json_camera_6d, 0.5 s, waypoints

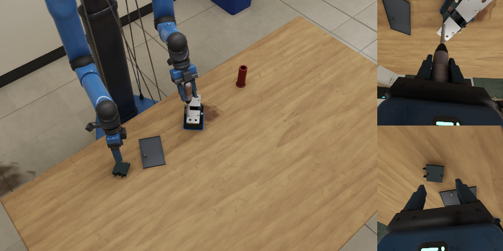R -278 101 1475, 6 69 72, -9 -71 70, 73. L 1 -118 1474, 20 86 47, 91 -34 23, 39. Base. Camera 1359, -1 -58 -81
{"right": {"position": [-0.278, 0.101, 1.475], "rotation": [-0.994, 0.107, -0.023, -0.092, -0.712, 0.696], "gripper": 0.073}, "left": {"position": [0.001, -0.118, 1.474], "rotation": [-0.353, -0.382, 0.854, 0.913, -0.338, 0.226], "gripper": 0.039}, "base": [0.000, 0.000, 0.000]}

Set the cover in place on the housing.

{"right": {"position": [-0.279, 0.127, 1.494], "rotation": [-0.749, 0.497, -0.438, -0.662, -0.537, 0.523], "gripper": 0.073}, "left": {"position": [0.001, -0.115, 1.478], "rotation": [-0.360, -0.376, 0.854, 0.911, -0.339, 0.235], "gripper": 0.001}, "base": [0.000, 0.000, 0.000]}
